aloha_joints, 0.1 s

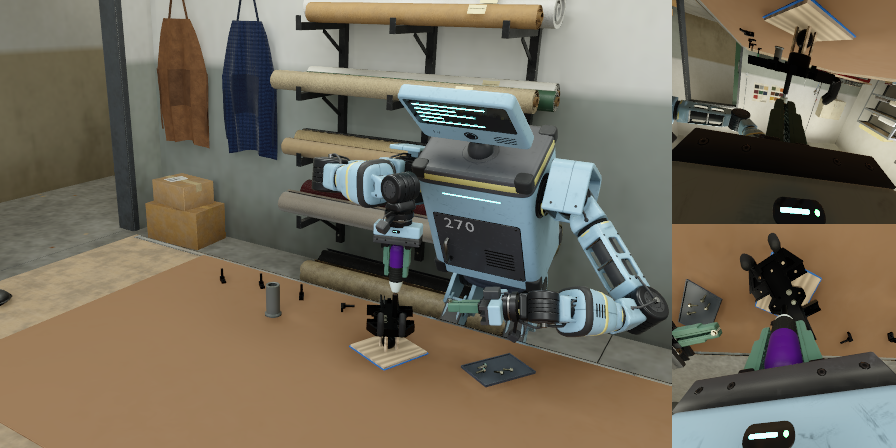R joints 129 18 -87 89 -83 95 -124, 523 -42 212, 3 1 -100, 26 -97 0, 34. L joints 56 44 -33 111 113 -47 -59, 486 98 141, 17 -97 -18, 98 17 0, 4. Torso joints 362. Base. Camera 1859 638 822, -80 -51 -31, -54 84 2
[0.975, 0.776, -0.574, 1.938, 1.969, -0.826, -1.034, 0.03, 2.253, 0.309, -1.519, 1.548, -1.444, 1.653, -2.156, 0.31, 0.362, 0.000, 0.000, 0.000]

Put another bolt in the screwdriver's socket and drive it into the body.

[0.977, 0.775, -0.575, 1.935, 1.970, -0.827, -1.034, 0.00, 2.244, 0.309, -1.525, 1.549, -1.448, 1.647, -2.157, 0.00, 0.362, 0.000, 0.000, 0.000]
